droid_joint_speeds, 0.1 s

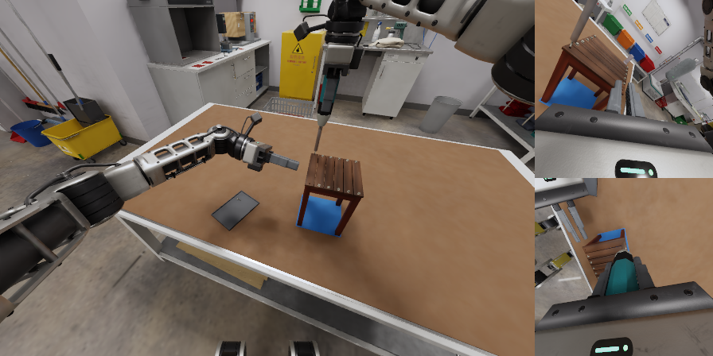R joints 110 17 -96 52 -75 102 -39, 565 -146 358, 0 0 -100, 96 -27 0, 34. L joints 66 20 -73 66 -34 64 -58, 476 -69 234, -29 -94 -17, -85 17 50, 9. Torso joints 413. Base. Head 0 44. Camera 122 0 530, 72 0 -70, 0 -100 0

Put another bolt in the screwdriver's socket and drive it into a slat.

[0.00, 0.00, 0.00, 0.00, 0.00, 0.00, 0.00, 0.99, 0.15, 0.07, -0.30, 0.07, 0.30, -0.14, 1.65, 0.91, 0.000, 0.000, 0.000, 0.00, 0.00, 0.00]
